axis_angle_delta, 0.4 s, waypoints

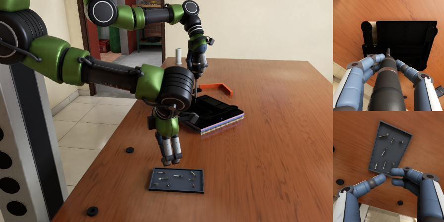R 361 -166 80, 0 0 -100, 35 -94 0, 10, tips 0 -14 129, 12 13 130, -12 13 131. L 479 322 170, 0 2 -100, 51 -86 -1, 20, tips 0 20 144, 12 -16 146, -12 -17 146. Base. Camera 378 -781 511, -2 90 -42, 100 2 -2

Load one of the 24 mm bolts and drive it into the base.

right position: 0.0 0.0 0.0; gripper: 1.0; thumb: 0.0 0.1 0.0; index: 0.0 -0.1 0.0; middle: 0.0 0.0 0.0
left position: 0.0 -0.1 -0.3; rotation: 0.96 -0.21 0.19 0.1; gripper: 0.5; thumb: 0.0 -3.1 -1.7; index: 0.0 2.2 -1.0; middle: 0.0 2.5 -1.2
base: 0.0 0.0 0.0
